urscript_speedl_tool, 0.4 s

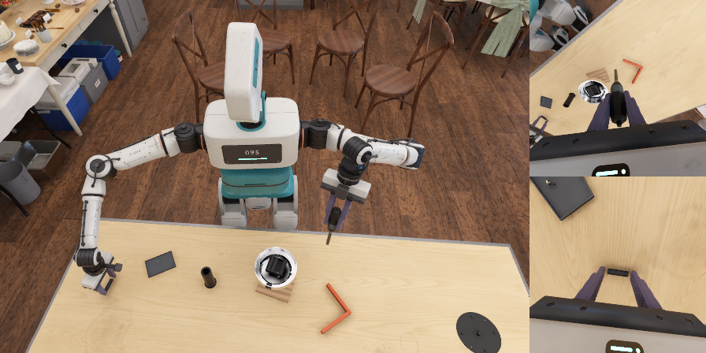R -654 1243 489, -16 99 4, -22 0 -97, 60. L 185 881 533, -16 95 -27, 88 1 -48, 30. Base. Camera 2026, -2 77 63, 100 3 0

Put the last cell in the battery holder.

speedl(in_tool([0.000, 0.000, 0.000, 0.01, -0.02, 0.00]), a=5) # right
rq_move(141) # right
speedl(in_tool([0.000, 0.000, 0.000, 0.00, 0.00, 0.00]), a=5) # left
rq_move(255) # left
set_base([0.000, 0.000, 0.000])
